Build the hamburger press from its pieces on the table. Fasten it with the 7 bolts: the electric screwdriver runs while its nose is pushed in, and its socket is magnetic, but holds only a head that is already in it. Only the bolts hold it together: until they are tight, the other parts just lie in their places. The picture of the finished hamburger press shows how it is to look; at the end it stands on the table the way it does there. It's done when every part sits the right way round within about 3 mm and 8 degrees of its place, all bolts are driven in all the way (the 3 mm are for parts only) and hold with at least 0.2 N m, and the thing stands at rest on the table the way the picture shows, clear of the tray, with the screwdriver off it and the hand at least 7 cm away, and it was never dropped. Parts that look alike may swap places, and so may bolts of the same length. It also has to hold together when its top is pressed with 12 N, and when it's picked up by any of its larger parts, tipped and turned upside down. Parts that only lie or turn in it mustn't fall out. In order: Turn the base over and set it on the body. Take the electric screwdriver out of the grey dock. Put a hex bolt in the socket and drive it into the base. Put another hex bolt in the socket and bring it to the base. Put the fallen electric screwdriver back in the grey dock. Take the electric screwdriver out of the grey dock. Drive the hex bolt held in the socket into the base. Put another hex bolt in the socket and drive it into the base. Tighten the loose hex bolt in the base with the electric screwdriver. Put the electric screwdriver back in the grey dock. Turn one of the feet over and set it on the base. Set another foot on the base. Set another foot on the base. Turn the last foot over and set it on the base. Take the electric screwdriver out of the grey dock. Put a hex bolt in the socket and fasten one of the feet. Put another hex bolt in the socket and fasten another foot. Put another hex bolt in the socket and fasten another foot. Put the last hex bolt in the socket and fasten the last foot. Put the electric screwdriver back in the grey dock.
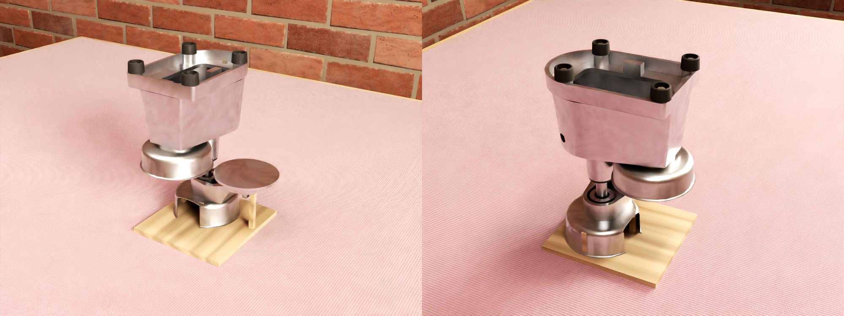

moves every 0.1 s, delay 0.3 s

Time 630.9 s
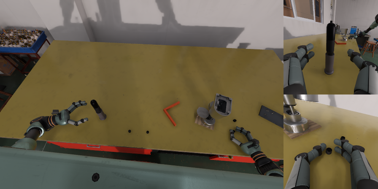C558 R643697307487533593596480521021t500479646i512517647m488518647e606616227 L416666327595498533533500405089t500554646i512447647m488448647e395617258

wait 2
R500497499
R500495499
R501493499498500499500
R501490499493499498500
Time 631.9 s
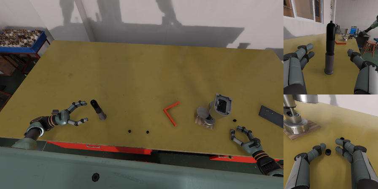C558 R643694306486540591595480523024t500479646i512520647m488520647e610611216 L416666327595498533533500405089t500554646i512447647m488448647e395617258

R501494500480497495500
R501495500480498496500
R501496498480498496500
R501495498479497495500
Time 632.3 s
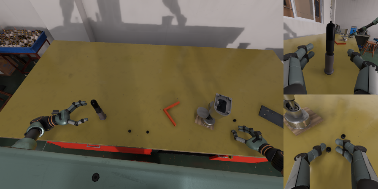C558 R643692305487567574592481533024t500479646i512520647m488520647e619601211 L416666327595498533533500405089t500554646i512447647m488448647e395617258

R502495498477497494500
R503495499475497493500
R504495499473497493500
R503496499471497492500
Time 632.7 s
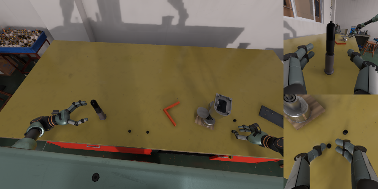C558 R643691304489585551590486542024t500479646i512520647m488520647e622598214 L416666327595498533533500405089t500554646i512447647m488448647e395617258

R502496498474497493500
R501496498480498495500
R500498498488499497500
hold
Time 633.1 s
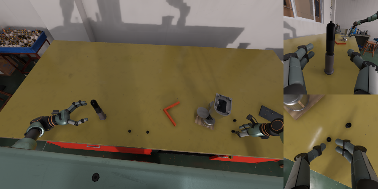C558 R645690303497599515587495549024t500479646i512520647m488520647e618605227 L416666327595498533533500405089t500554646i512447647m488448647e395617258

hold
hold
hold
hold
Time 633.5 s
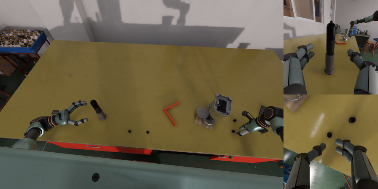C558 R646689302500600501586500551024t500479646i512520647m488520647e616608232 L416666327595498533533500405089t500554646i512447647m488448647e395617257

hold
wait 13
R498502501
R496505502500499500500
R494510505
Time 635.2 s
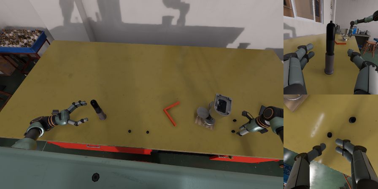C558 R646689302500600501586500551024t500479646i512520647m488520647e616608232 L416666327595498533533500405089t500554646i512447647m488448647e395617258

R493513506
R494513505
R496511503
R498509501
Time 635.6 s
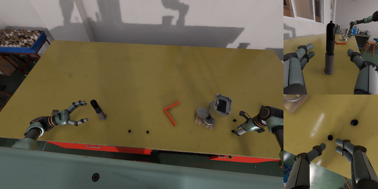C558 R643693304500600501586500552024t500479646i512520647m488520647e613611235 L416666327595498533533500405089t500554646i512447647m488448647e395617258

R499507500
R499504499
R499503499
hold
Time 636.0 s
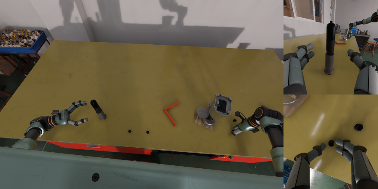C558 R643697305500600501586500552024t500479646i512520647m488520647e610613238 L416666327595498533533500405089t500554646i512447647m488448647e395617257

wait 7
Rt500501500i500499500m500498500
Rt500505500i500494500m500494500
hold
Rt500505500i500494500m500494500
Rt500505500i500494500m500494500
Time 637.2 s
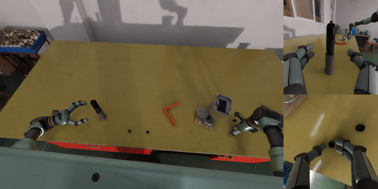C558 R642698305500600501586500552024t500479646i512520647m488519647e610613238 L416666327595498533533500405089t500554646i512447647m488448647e395617258

Rt500505500i500494500m500494500
Rt500505500i500494500m500494500
Rt500500499i500499500m500494500
Rt500504498i500497498m500497498
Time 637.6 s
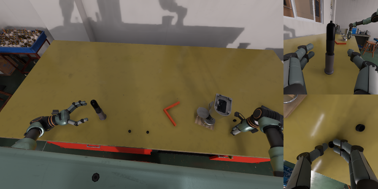C558 R642698305500600501586500552010t500485646i512513647m488512647e610613238 L416666327595498533533500405089t500554646i512447647m488448647e395617258

Rt500507497i500494497m500496497
Rt500511496i500492497m500495497
hold
Ri500493497
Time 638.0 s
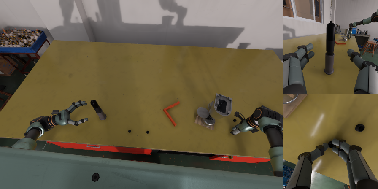C558 R642698305500600501586500552007t500486646i512511647m488509647e610613238 L416666327595498533533500405089t500554646i512447647m488448647e395617258

Rt500508497m500494498
Ri500492497
hold
hold
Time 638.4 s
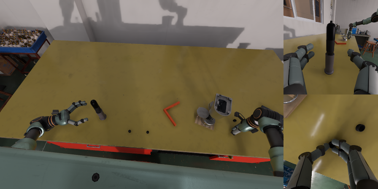C558 R642698305500600501586500552005t500488645i512511647m488509647e610613238 L416666327595498533533500405089t500554646i512447647m488448647e395617258

hold
hold
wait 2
R500497499t500507497i500494498m500495498
R500494499t500506498m500496499
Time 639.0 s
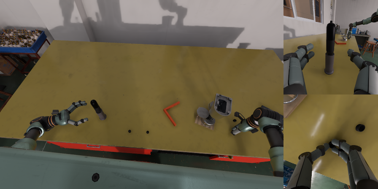C558 R642698305500600501586500552005t500488645i512510647m488509647e610613238 L416666327595498533533500405089t500554646i512447647m488448647e395617258

R500491499t500505498i500495498
R500488500m500497499
R500487500t500505498
R501488500
R501492499
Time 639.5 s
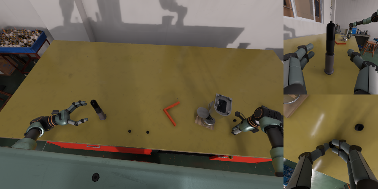C558 R642696305500600501586499552006t500487645i512511647m488509647e611612237 L416666327595498533533500405089t500554646i512447647m488448647e395617258

R500496500t500504498i500496498
hold
hold
hold
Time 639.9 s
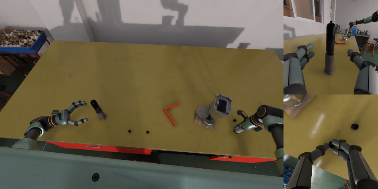C558 R643692305500600501586500552006t500487645i512511647m488509647e612611236 L416666327595498533533500405089t500554646i512447647m488448647e395617258

hold
Ri500496499
hold
hold
hold
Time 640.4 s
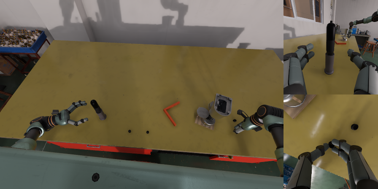C558 R643692305500600501586500552006t500487645i512511647m488509647e612611236 L416666327595498533533500405089t500554646i512447647m488448647e395617258

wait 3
R500499498
R499499494
R499498488
R498497480
